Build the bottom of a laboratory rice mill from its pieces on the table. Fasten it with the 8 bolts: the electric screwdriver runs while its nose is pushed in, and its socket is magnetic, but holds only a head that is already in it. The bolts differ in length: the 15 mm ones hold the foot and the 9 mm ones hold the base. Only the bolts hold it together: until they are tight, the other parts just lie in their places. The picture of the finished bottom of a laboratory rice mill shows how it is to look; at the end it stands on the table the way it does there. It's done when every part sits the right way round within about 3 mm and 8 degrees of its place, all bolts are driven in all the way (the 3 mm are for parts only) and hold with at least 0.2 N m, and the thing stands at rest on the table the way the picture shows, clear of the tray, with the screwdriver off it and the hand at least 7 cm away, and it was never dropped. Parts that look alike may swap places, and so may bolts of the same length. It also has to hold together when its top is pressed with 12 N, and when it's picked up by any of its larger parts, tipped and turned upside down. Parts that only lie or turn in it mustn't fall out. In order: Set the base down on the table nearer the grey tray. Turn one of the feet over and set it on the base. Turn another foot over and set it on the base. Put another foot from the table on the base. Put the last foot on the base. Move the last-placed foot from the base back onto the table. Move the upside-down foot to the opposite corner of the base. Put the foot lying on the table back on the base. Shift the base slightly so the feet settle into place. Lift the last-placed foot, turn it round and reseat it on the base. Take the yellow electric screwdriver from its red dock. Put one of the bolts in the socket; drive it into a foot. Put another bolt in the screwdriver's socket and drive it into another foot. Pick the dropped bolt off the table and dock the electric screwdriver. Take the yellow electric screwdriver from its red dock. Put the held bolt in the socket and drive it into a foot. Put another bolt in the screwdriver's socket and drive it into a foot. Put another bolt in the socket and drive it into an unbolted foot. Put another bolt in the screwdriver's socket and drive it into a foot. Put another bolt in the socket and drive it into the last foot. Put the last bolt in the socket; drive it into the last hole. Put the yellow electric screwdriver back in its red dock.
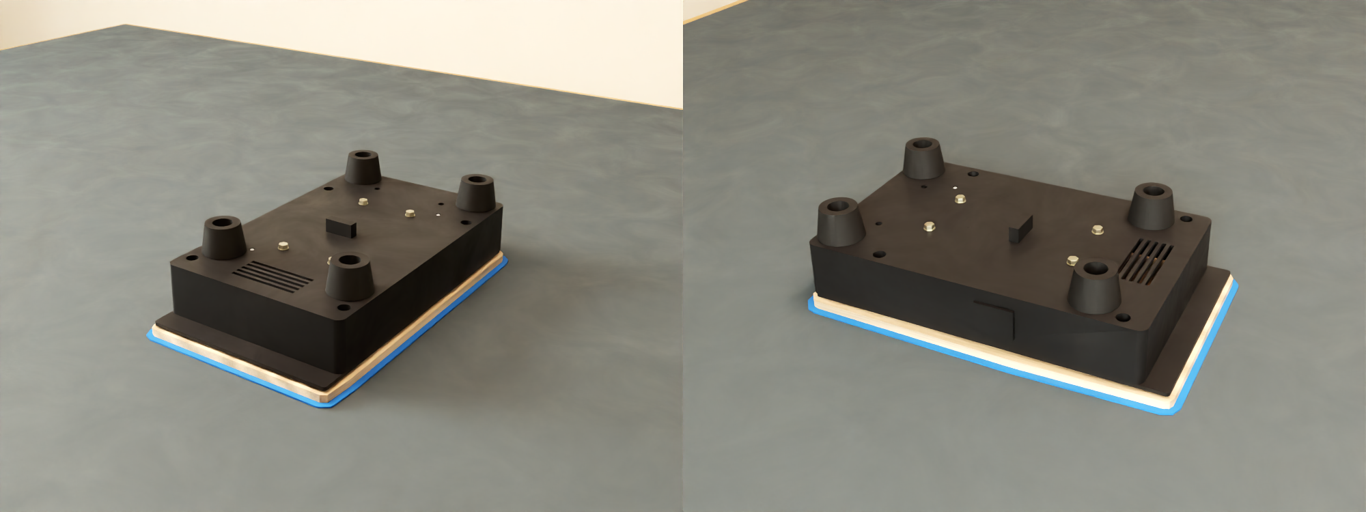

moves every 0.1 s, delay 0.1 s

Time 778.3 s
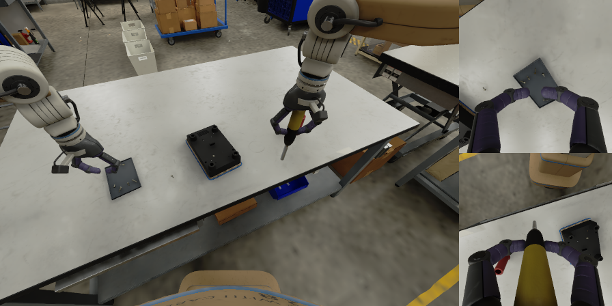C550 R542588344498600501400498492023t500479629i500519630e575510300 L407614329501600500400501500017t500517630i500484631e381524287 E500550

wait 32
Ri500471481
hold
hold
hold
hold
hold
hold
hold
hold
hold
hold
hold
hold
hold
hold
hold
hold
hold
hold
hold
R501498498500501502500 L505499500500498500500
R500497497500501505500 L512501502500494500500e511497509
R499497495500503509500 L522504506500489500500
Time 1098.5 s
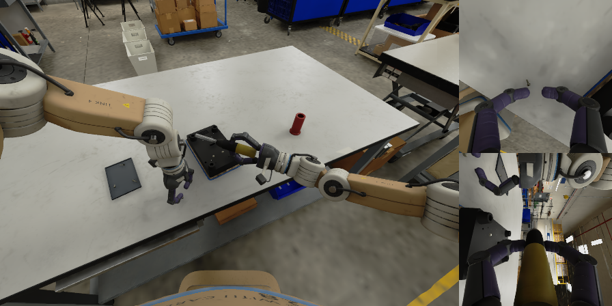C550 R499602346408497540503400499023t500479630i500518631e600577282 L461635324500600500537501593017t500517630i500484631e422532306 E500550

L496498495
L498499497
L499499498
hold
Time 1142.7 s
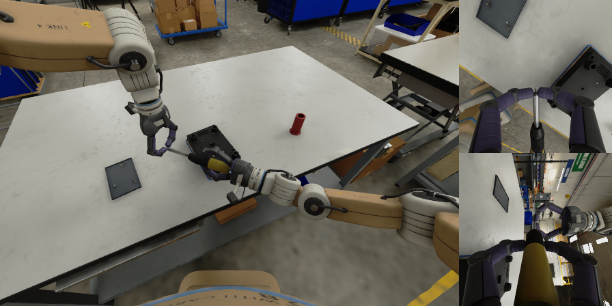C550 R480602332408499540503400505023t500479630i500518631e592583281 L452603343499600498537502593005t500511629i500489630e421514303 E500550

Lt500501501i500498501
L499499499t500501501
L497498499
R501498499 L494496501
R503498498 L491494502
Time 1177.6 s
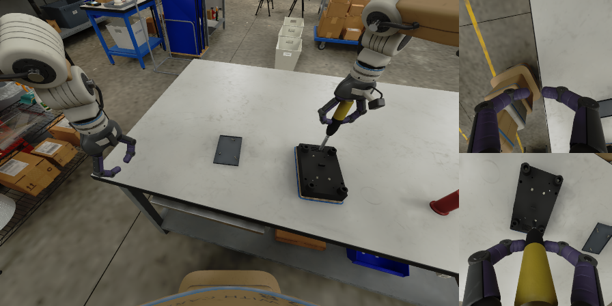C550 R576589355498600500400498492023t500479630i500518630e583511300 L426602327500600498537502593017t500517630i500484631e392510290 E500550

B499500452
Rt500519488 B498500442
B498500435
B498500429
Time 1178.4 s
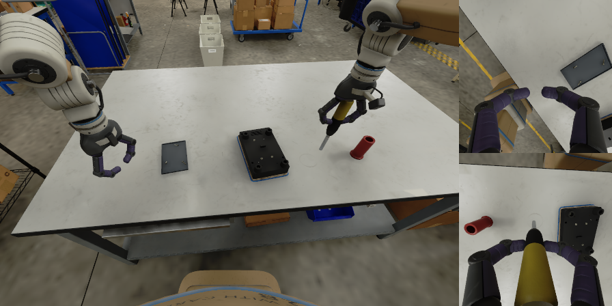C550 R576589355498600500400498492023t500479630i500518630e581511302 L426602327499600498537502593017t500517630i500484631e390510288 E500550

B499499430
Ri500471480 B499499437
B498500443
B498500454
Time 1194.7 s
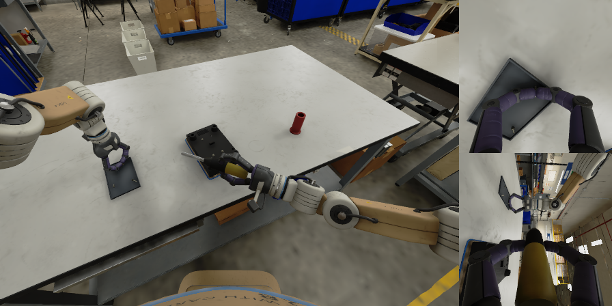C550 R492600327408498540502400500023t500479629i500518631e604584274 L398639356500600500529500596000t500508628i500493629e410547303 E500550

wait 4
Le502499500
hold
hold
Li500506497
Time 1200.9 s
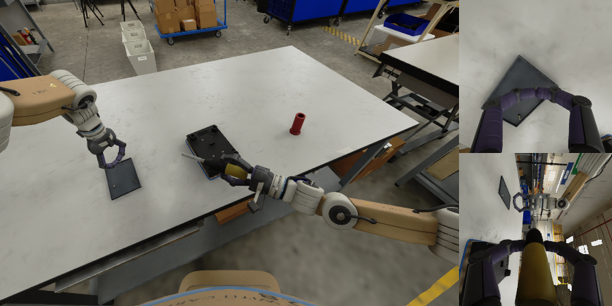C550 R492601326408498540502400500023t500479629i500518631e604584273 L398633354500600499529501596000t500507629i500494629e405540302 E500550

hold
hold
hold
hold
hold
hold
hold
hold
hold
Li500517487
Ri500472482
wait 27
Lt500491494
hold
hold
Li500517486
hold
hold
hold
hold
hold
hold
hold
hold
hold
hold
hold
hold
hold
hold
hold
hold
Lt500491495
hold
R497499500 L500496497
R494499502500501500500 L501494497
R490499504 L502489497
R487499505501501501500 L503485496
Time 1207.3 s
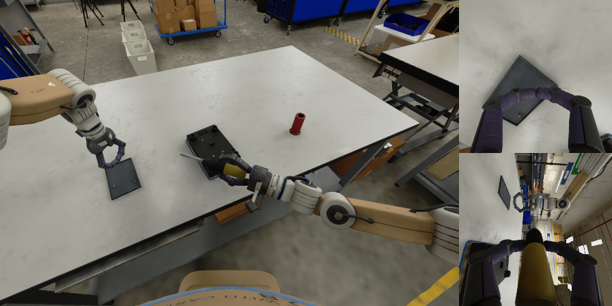C550 R490601327408498540502400500023t500479629i500518631e602585274 L398632354500600499529501596000t500507629i500494629e404540302 E500550

R485498505 L509481495
R486498505 L517478494e499489500
R488498504e488501509 L526478492499501500500
R491498503 L533480490499502500500
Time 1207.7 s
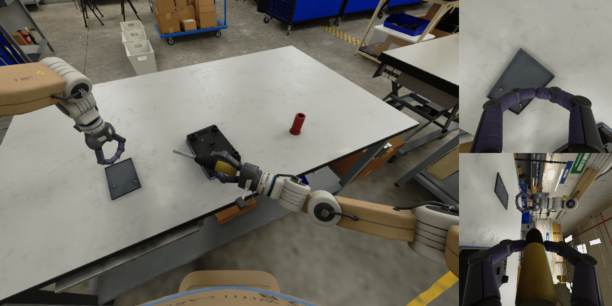C550 R484602330409496541503400499023t500479629i500518631e596587276 L402625353500600500529500596000t500507629i500494629e401534301 E500550

R494499502 L539479490499502500500
R497497501 L540478489500502500500
R499498500 L541479489499502500500e514484504
L541478490499502500500
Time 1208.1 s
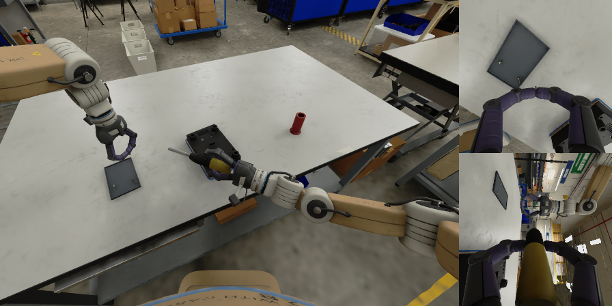C550 R481601331409497541503400499023t500479629i500518631e593586278 L417616350499600499532501595000t500507629i500494629e401528301 E500550

L541478491499502500500i500518485e522483505
L540480491500502500500e523482503
L537481492
L531484492499501500500
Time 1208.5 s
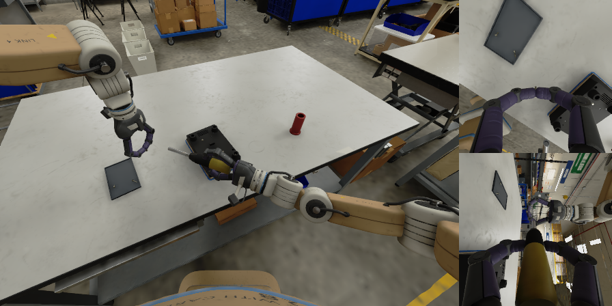C550 R481601331409496541503400499023t500479629i500518631e593586278 L435607346499600499535501594000t500507629i500494629e409520302 E500550

L524486494499502499500
L516491496e513492501
L508495497
hold
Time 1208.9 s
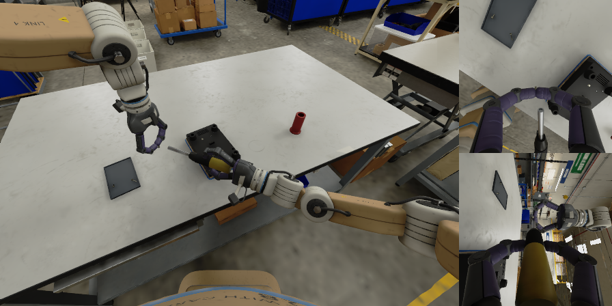C550 R481600331409497541503400499023t500479629i500518631e593586278 L445602344499600499536501593000t500507629i500494629e415515303 E500550

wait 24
Li500518484
Rt500520486
hold
Li500518485
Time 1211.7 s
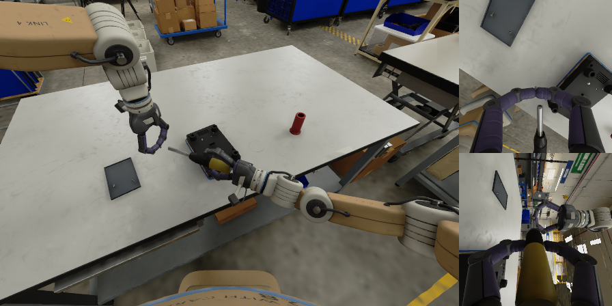C550 R481601331409497541503400499023t500479629i500518631e593586278 L446602344499600499536502593000t500507629i500494629e416515303 E500550

hold
Li500518484
hold
hold
hold
hold
Lt500491496
hold
hold
Rt500519487
hold
hold
hold
hold
hold
hold
hold
hold
hold
hold
hold
hold
hold
Lt500492496
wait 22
Ri500472481
hold
Li500519483
hold
hold
hold
hold
hold
R500498499499500500500
R500498499497500501500 L502499498
R499498499496500502500 L503499497
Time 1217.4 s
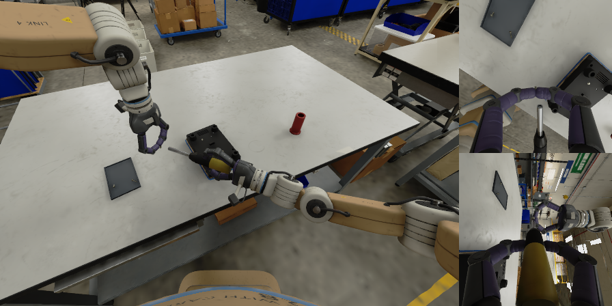C550 R481601331409497541503400500023t500479629i500518631e593586278 L446602344499600499536502593000t500507629i500494630e416515303 E500550

R499499498496500502500 L504499497
R500499498496500502500 L503499497
R500498499497500501500 L503499498
hold
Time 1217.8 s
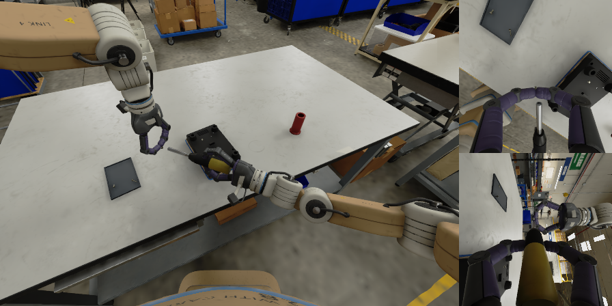C550 R481601331409497541506400506023t500479629i500518631e593587277 L447602344499600499536502593000t500507629i500494630e416515303 E500550

hold
hold
hold
hold
hold
hold
hold
hold
hold
hold
hold
hold
hold
hold
hold
hold
hold
hold
hold
Li500519482
hold
hold
hold
hold
hold
hold
hold
hold
hold
Lt500493497
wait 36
Li500519481
hold
hold
hold
hold
L502499498
L504499498
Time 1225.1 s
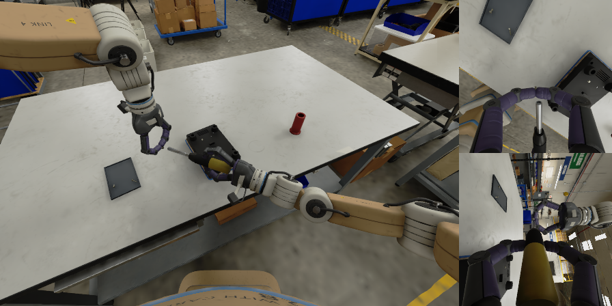C550 R481601331409497541506400507023t500479629i500518631e593587278 L448602344499600499536502593000t500507629i500494629e417515303 E500550

L505499498
L506499498
L506499498
L505499498
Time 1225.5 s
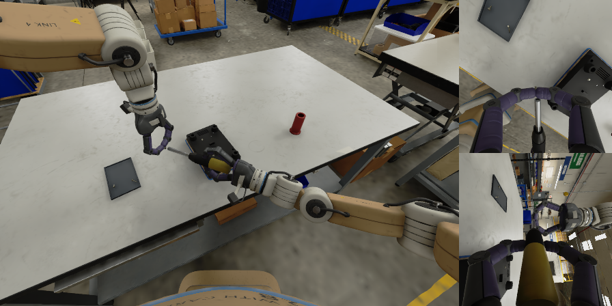C550 R481601331409497541506400507023t500479629i500518631e593587278 L450602343499600499536502593000t500507629i500494629e418515303 E500550

L504499498
L503499498
L502499498
L502498498
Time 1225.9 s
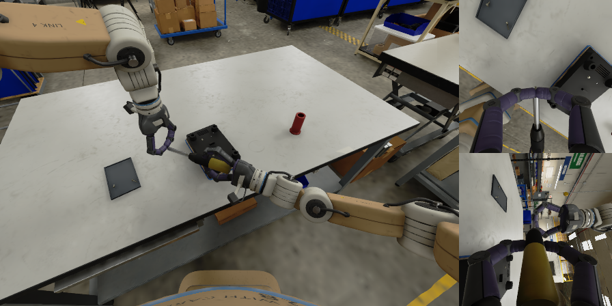C550 R481601331409497541506400507023t500479629i500518631e593587278 L452602343499600499536502593000t500507629i500494629e419516303 E500550

L501498498
L501499498
hold
hold
Rt500519488
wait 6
Lt500493498
hold
hold
hold
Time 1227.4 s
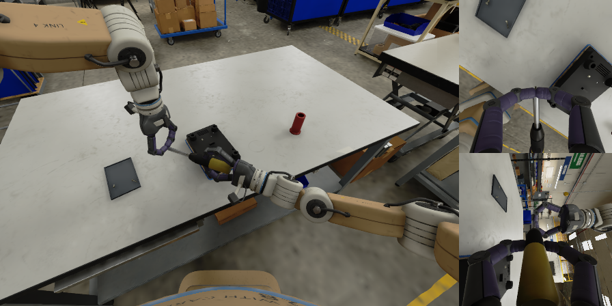C550 R481601331409497541506400507023t500479629i500518631e593587278 L452602343499600498536502593000t500507629i500494630e420516303 E500550

hold
hold
hold
hold
hold
hold
hold
hold
hold
hold
hold
hold
hold
hold
hold
hold
hold
hold
hold
hold
hold
hold
hold
hold
hold
hold
Li500520480
Ri500471480
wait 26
Lt500496499i500514488
Lt500499500i500504498
Lt500502500i500498500
Lt500503500i500497500
Lt500502500
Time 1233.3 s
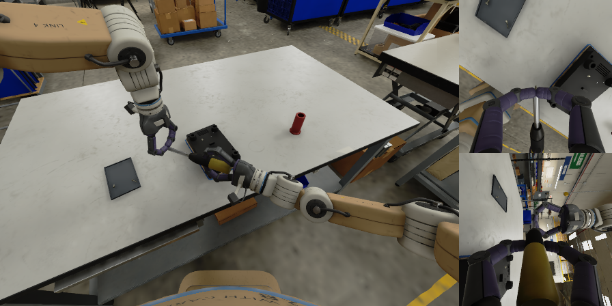C550 R481601331409497541506400507023t500479629i500518631e593587278 L452602343500600498536502593000t500508629i500493630e420516303 E500550

hold
Lt500503500i500497500
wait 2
Li500498500
Lt500501501i500498501
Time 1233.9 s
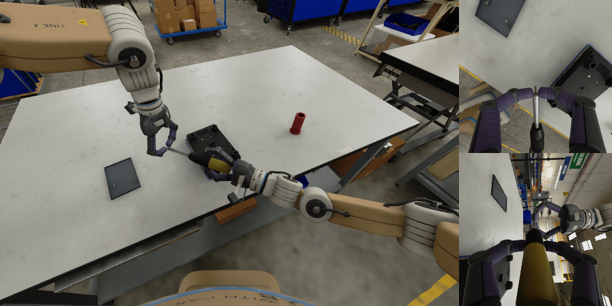C550 R481601331409497541506400507023t500479629i500518631e593587278 L452602343499600499536502593007t500512629i500489630e420516303 E500550

L498497499i500498501
L496496499
R502498498 L493495501t500501500
R504498498 L489494503
R509497499499500499500 L484492505
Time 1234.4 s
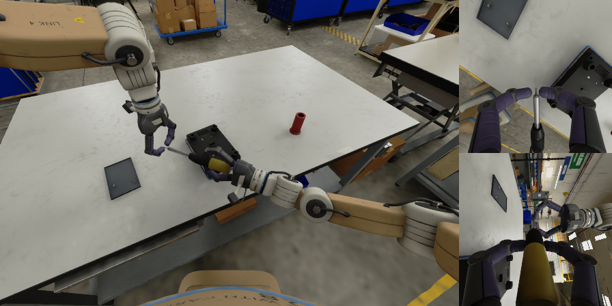C550 R481601331409497541506400507023t500479629i500518631e593587277 L451601343499600499536502593010t500513630i500487630e419515303 E500550

R515495500498499496500 L479491504t500503500i500497500
R523493502498497493500 L476492498
R530491504497496491500 L475496489i500497500
R536489507496496488500 L475501478
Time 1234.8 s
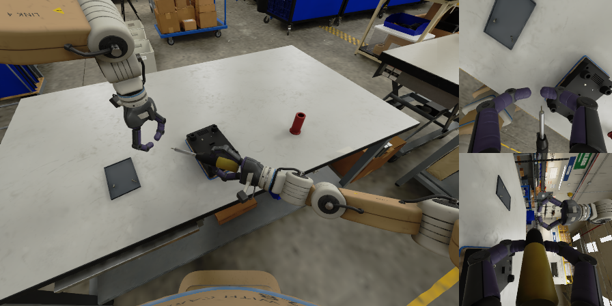C550 R487600331408503539501400509023t500479629i500518631e600582278 L442599345500600499536502593014t500516630i500485630e414513302 E500550

R540487509496495486500 L474504469
R540487510496494485500e527456509 L475505465
R541486511496494484500 L477505467
R542487512496494484500 L483504475
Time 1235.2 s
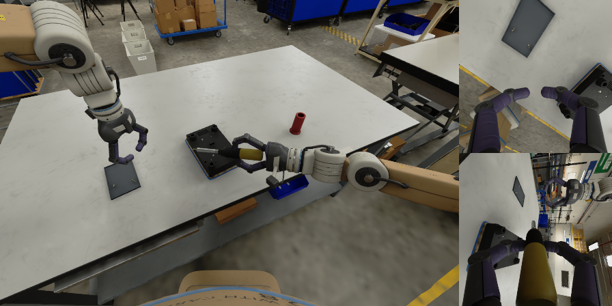C550 R504596335408523532481403514022t500479629i500518631e613566280 L431600334499600499536501593017t500517630i500484631e397513296 E500550

R542487512496494484500 L489502484
R542487514496493482500 L495500492
R540487513496493482500
R540488512497493481500
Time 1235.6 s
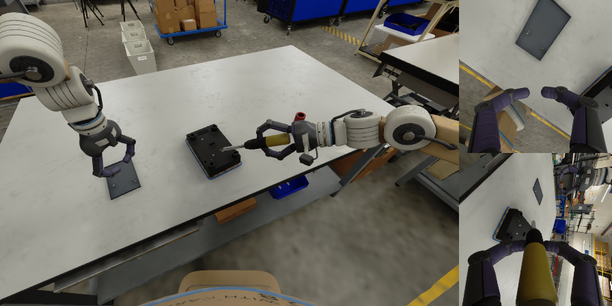C550 R522592340414546522457412517022t500479629i500518631e619550282 L426602327499600499536501593017t500517630i500484631e390514292 E500550

R540489512497493480500e490460513
R540489512497493480500 Le504497502
R540489512498494480500
R540488512499493479500
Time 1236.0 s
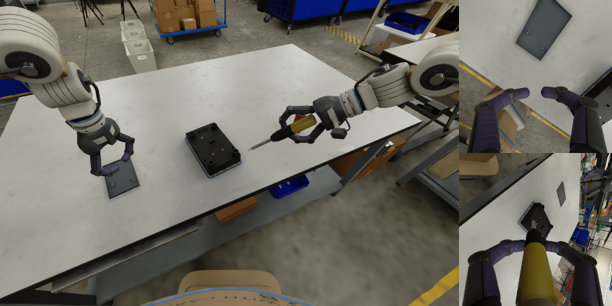C550 R540587344429569511432428515022t500479629i500518631e617532286 L426600326499600498536502593017t500517630i500484631e390513291 E500550

R541494510499493477500
R540492510500492477500
R541493510500492476500
R541496508501492476500
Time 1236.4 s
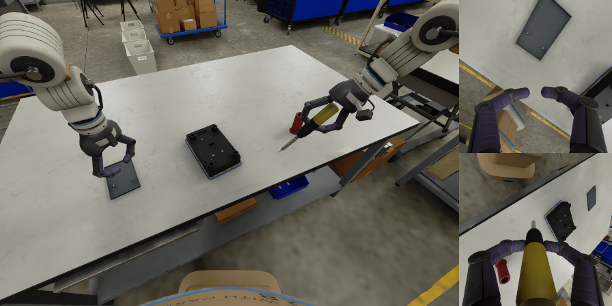C550 R558586349452588504413452508022t500479629i500518631e606518292 L426602327499600499536502593017t500517630i500484631e390513292 E500550

R539497506502493476500
R536498504502493478500
R529498502502494482500
R520499501501496487500
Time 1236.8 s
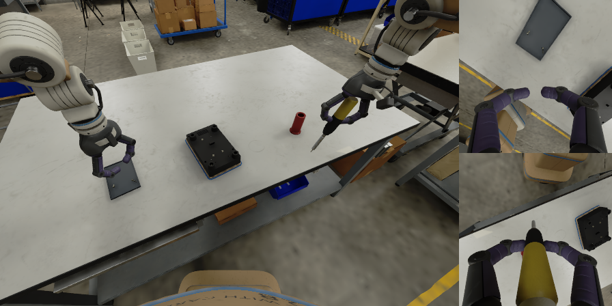C550 R575586353483598501402483497022t500479629i500518631e593510296 L426602327499600499536502593017t500517630i500484631e390513292 E500550

R513499500501498491500
R506499499
hold
hold
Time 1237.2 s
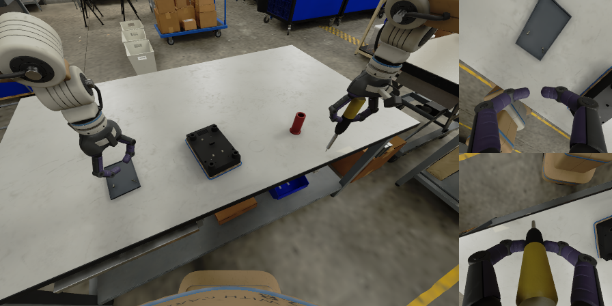C550 R582586353496600502400496493022t500479629i500518631e590509297 L426602327499600499536502593017t500517630i500484631e390513292 E500550

hold
hold
B500500504
B500500513
B500500524
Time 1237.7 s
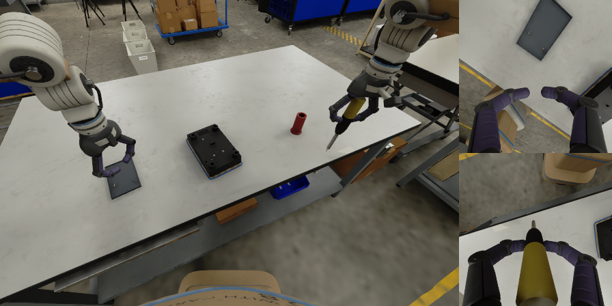C550 R582586354496600502400496493022t500479629i500518631e590509296 L426602327499600499536502593017t500517630i500484631e390513292 E500550

B500500534
B500500545
B500500554
B500500562
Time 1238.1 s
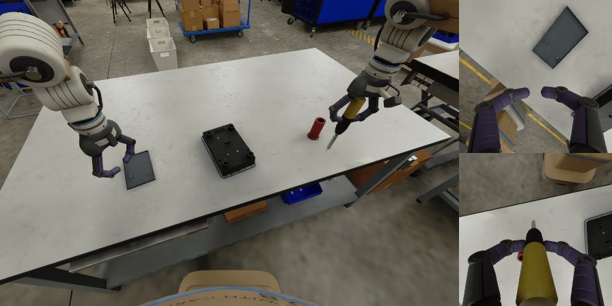C550 R582586354496600502400496493022t500479629i500518631e591509295 L426602327499600499536502593017t500517630i500484631e391513294 E500550

B500500569
B500500574
B500500578
B501500579
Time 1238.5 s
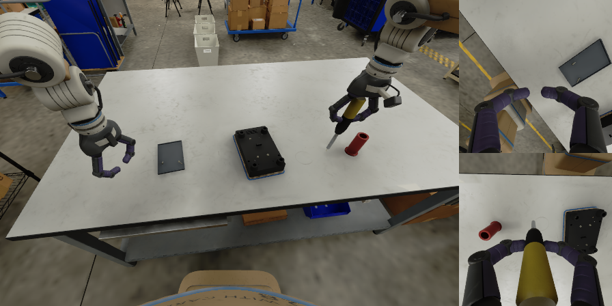C550 R582586353496600502400496493022t500479629i500518631e591509294 L426602327499600499536502593017t500517630i500484631e392513294 E500550

R500498497 B501500581
B500501578
B500501577
B500500571
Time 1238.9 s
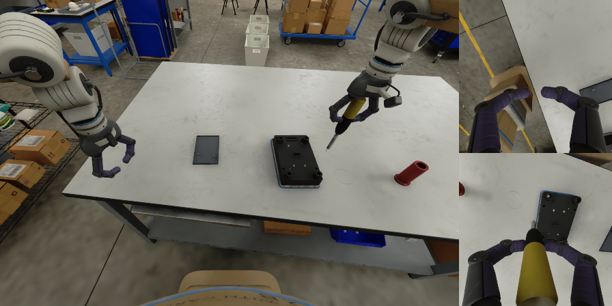C550 R582586353496600502400496493022t500479629i500518631e591509294 L426602326499600499536502593017t500517630i500484631e392513294 E500550

B500500566
B500500559
B500500550
B500500541
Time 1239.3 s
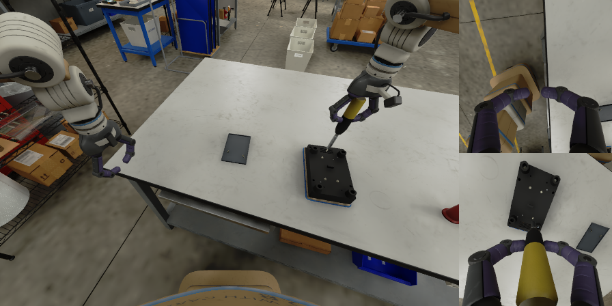C550 R582586353496600502400496493022t500479629i500518631e591509295 L426602327500600499536501593017t500517630i500484631e391513294 E500550

B500500531
B500500519
B500500508
hold
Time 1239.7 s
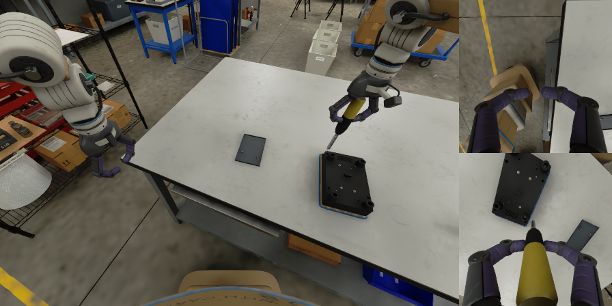C550 R582586353496600502400496493022t500479629i500518631e590509296 L426602327500600499536501593017t500517630i500484631e390513292 E500550

hold
hold
hold
hold
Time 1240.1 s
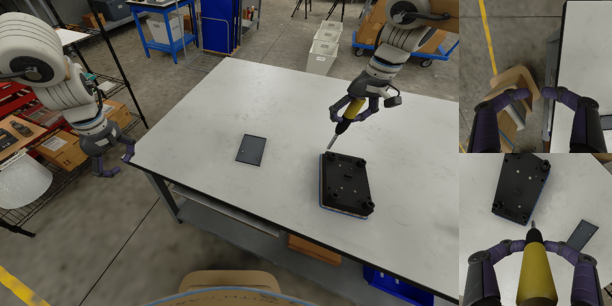C550 R582586353496600502400496493022t500479629i500518631e589509297 L426602327499600499536502593017t500517630i500484631e390513292 E500550

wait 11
Ri500471479
hold
hold
hold
